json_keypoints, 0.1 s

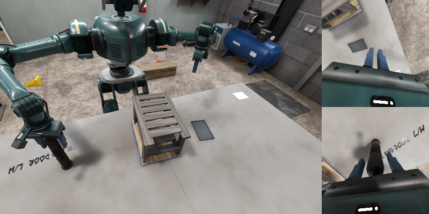R 457 -399 171, 0 0 -100, -35 -94 0, 64. L 319 319 320, 0 0 -100, -73 69 0, 12. Base. Camera 912 -208 735, -63 37 -69, 42 90 10
{"right": {"points": [456.4, -398.8, 290.8, 471.3, -359.4, 170.9, 442.4, -438.1, 170.7]}, "left": {"points": [319.0, 318.8, 440.4, 307.6, 330.2, 320.4, 330.9, 308.1, 320.4]}, "base": [0.0, 0.0, 0.000]}

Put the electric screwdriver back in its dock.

{"right": {"points": [456.6, -398.8, 317.4, 471.5, -359.3, 197.5, 442.6, -438.0, 197.3]}, "left": {"points": [318.9, 318.9, 440.5, 307.5, 330.3, 320.5, 330.8, 308.2, 320.5]}, "base": [0.0, 0.2, 0.000]}
